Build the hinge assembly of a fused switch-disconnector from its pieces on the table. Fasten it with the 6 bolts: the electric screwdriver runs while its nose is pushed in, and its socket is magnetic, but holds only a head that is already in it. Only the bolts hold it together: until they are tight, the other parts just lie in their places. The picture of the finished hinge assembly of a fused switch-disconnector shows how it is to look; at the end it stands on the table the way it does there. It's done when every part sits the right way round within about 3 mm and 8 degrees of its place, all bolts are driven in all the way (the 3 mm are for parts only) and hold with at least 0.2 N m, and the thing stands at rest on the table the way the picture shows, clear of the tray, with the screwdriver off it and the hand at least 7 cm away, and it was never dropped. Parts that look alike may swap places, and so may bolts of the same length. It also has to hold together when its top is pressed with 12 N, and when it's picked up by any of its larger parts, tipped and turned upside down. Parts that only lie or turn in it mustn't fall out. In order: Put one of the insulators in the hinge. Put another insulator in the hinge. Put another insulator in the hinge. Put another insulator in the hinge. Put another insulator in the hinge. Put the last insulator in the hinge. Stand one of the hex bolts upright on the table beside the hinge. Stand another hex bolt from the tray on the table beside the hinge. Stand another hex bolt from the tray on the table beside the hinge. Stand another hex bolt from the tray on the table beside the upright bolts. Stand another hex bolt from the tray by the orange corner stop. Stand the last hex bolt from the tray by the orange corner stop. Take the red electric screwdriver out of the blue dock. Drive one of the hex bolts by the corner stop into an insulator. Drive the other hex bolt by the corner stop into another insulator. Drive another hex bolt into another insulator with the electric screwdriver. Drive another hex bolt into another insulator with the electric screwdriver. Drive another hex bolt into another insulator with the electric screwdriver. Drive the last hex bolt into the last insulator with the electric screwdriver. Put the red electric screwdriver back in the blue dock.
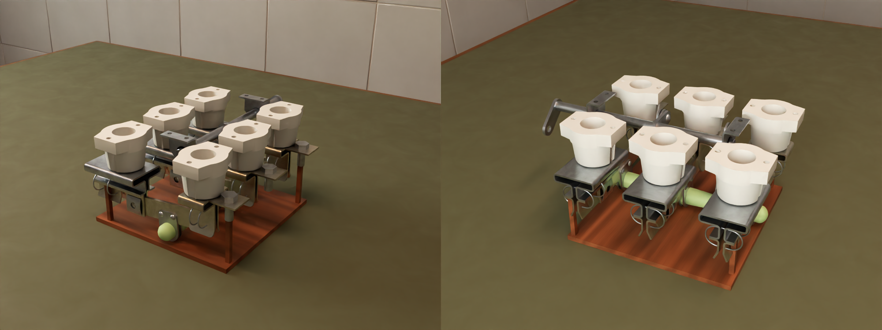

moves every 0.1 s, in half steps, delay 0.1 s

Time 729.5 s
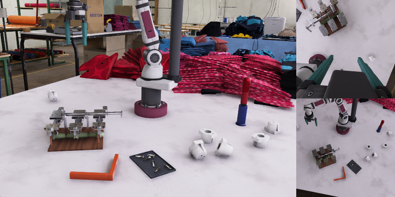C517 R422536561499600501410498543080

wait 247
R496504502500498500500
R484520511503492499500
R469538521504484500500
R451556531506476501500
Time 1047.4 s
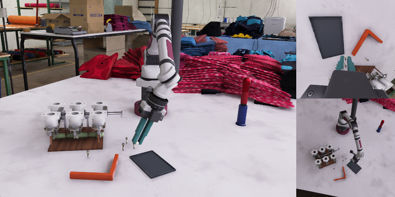C517 R493606463460591500413461470011

R466500491462542501500
R466500491460542502500
R467502492460542502500
R466500491461542503500
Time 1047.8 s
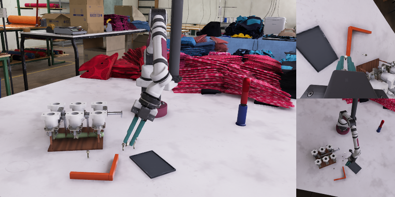C517 R486606461456589486410458510011

R465502493461542503500
R464506495460542502500
R463508496460542502500
R463510496460542502500
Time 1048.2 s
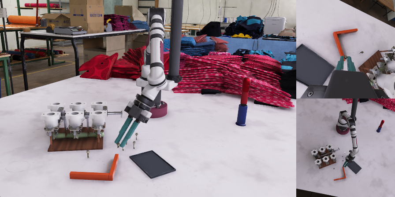C517 R479607459449583475420466549011

R463514496460542502500
R461516495460542502500
R462520498462542501500
R463522499462540501500
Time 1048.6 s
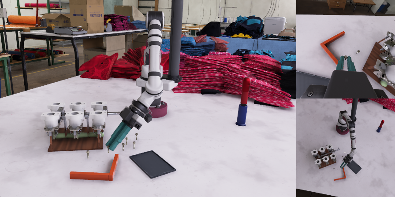C517 R471610458440574469440484579011

R472526500471530502500
R487528499485516502500
R496524500
R498516499
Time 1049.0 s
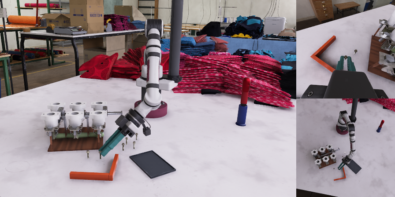C517 R465616458433567469459501591011

R500510500
R500504500
hold
hold
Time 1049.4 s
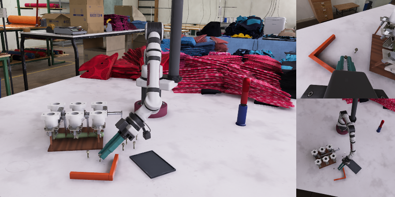C517 R465618458432566469459501591011

hold
R500504500499500497514
hold
R500502500
hold
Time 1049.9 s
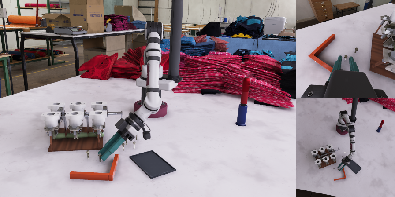C517 R465619458433567469459502591025

hold
hold
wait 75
R507488504
R515474509
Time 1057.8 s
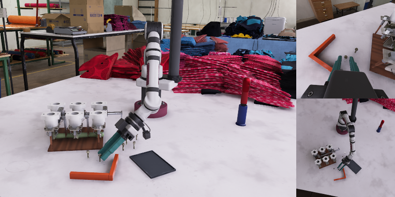C517 R465618458433567469459502591025

R522456511
R526438506503500499503
R544432500504498498500
R564434494504498498507
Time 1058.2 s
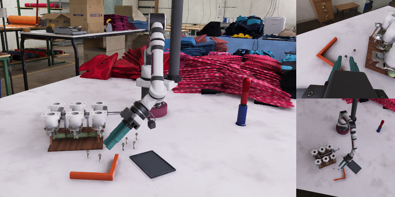C517 R470607460433568469459501591025

R576434489503498495500
R581436490504498493503
R585440494506496494500
R586444500506496494504
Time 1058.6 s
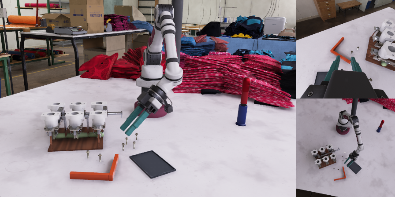C517 R487593458437571469456501590035

R585444502504496493500
R584444503504498493504
R586448507504498493500
R592450510504496493504
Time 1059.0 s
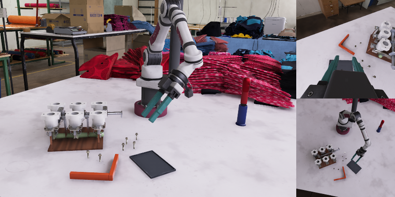C517 R505581459441574469454500589043

R593454516506496494500
R594456518507496492504
R593460523507496492500
R595464528505496491504
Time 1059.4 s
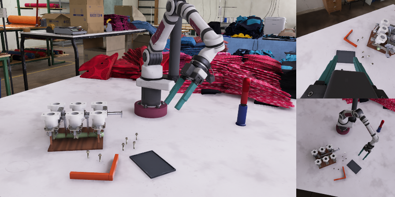C517 R525571462445578470451499587051

R598468528505496491500
R599468526505494491505
R597472529507494492500
R592476536507496492504
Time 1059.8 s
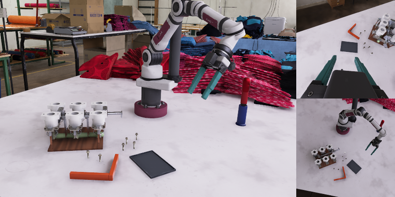C517 R546563468451582471448499585060

R593478543505496491500
R591476550505496491504
R590478556507496492500
R588482559507494492504
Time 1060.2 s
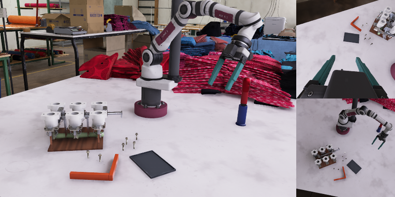C517 R566558478456586473445498584068

R581482564505494491500
R575482570505496491500
R569484576507496492500
R568490582507496492500
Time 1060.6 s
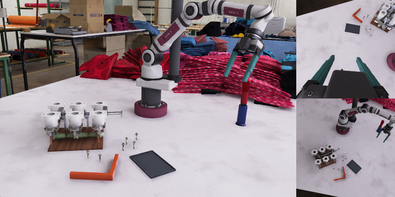C517 R583554493462589474442498581072

R564494584508496491500
R559496584508496491500
R558500586507496492500
R559506589507496492500
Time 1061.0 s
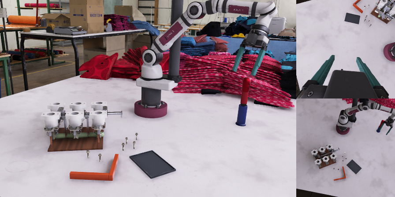C517 R596552510468592477439498579072

R555510591508494491500
R553514592508494491500
R550520592508496491500
R547528593507496492500
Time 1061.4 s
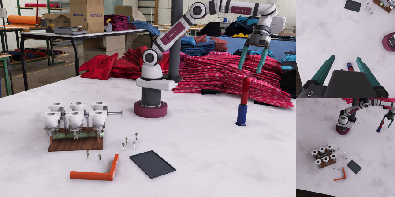C517 R608554530474594480435499576072

R539532591507496492500
R533532582507496492500
R525526564504498493500
R516522544503498495500
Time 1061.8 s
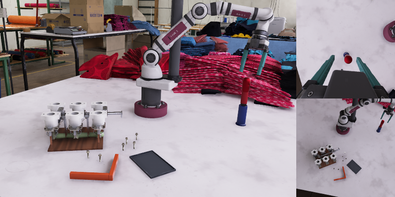C517 R616561548479596482433499574072

R507514523
R504506509504500498500
hold
hold
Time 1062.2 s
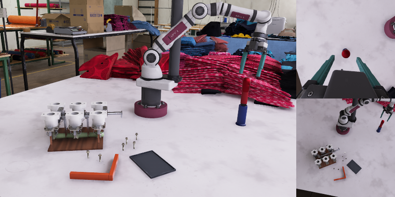C517 R617563553481597484433499574072

hold
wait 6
R498502499
R496522495
R491546492500500500497
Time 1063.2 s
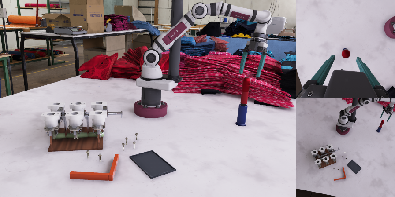C517 R617564552481597484433499574072

R489562491500500500507
R488570488500500500492
R487572487
R487568487500500500487
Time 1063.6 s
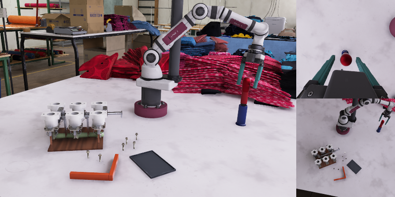C517 R615578550480597484433499574069

R490556489
R492540493
R495522497
hold
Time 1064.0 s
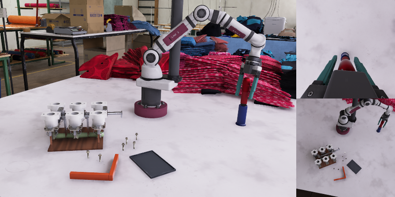C517 R613589548480597484433499574056

hold
R500498500500500500460
R500498500500500500460
R501500498500500500460
R500500500500500500460
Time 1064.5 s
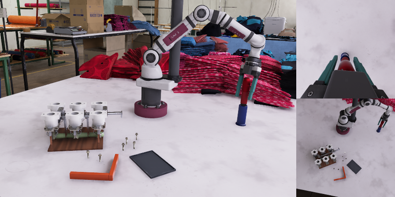C517 R612589548480597484433499574045

R500500500498500499490
R500500500498500499490
R501500498500500500490
hold
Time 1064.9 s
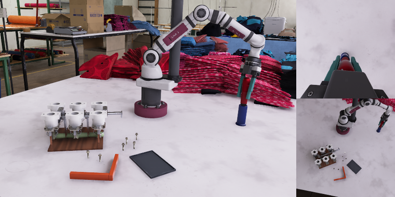C517 R612589548481597483433499574035

hold
hold
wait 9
R498482499
R498460499
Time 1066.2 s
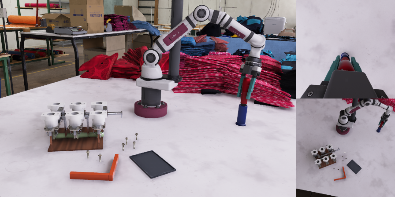C517 R612589548480597484433499574035

R498436499
R500420500
R499416502500500500500
R499420502
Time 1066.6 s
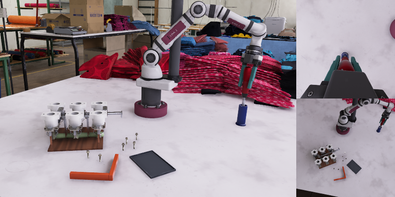C517 R612575548481597484433499574035

R500434500
R500452500
R500474500
R500490500
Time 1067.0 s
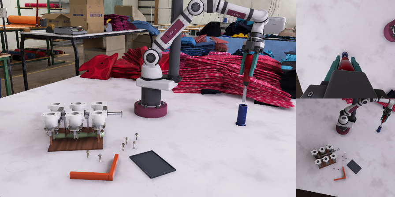C517 R612562548481597484433499574035

hold
hold
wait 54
R499498497
R494498483503498499500
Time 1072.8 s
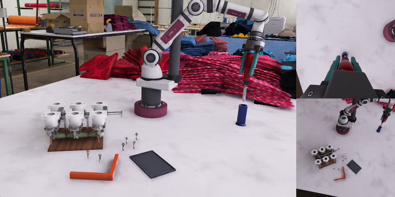C517 R612562548481597484433499574035

R487498462504496500500
R478496436504494500500
R468496416505492499500
R461498409505490499500
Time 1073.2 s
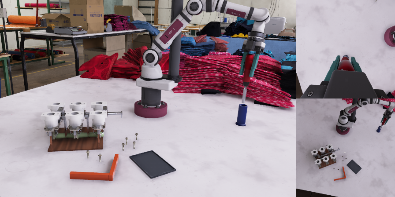C517 R608562537482597486430497571035

R457498407505490499500
R452498409505490499500
R449498409504490498500
R448500407502492497500
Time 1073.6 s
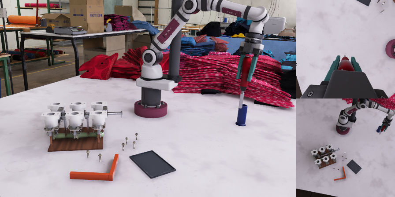C517 R598562518484598490425494566035

R450500408502492497500
R451502410501490498500
R449504414501490498500
R442506417502492497500
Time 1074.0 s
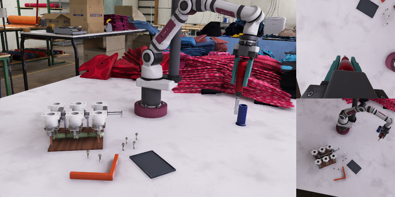C517 R587562498487599492421495560035

R436508420499492497500
R429506423499492497500
R424504429499492497500
R418504435499492497500
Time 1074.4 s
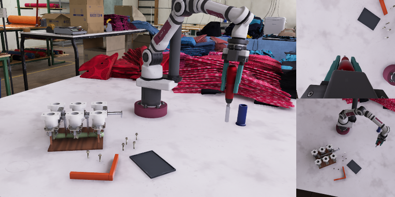C517 R573564481491599493417496556035

R415504440498492499500
R413504446497492498500
R412506452497492498500
R411506454496494500500
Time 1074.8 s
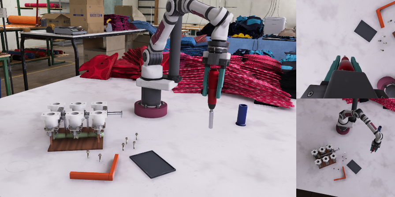C517 R552566468494599491413500550035

R408506452497494501500
R405506455497492501500
R403508459496494500500
R402508465495494501500
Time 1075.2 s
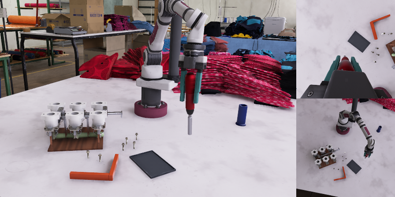C517 R534567459495599489411501546035

R399506470495494501500
R400508473495494501500
R400508476496494502500
R399510482495494504500
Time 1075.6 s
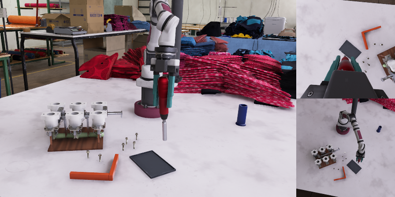C517 R512569452496599485409503542035

R396510487495494504500
R396510494495496504500
R396510499494496506500
R397510501494496506500
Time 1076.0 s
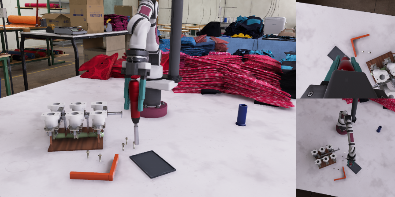C517 R490572450494598481407502538035

R397510504495496504500
R404512506497496505500
R412514508496496507500
R438520507
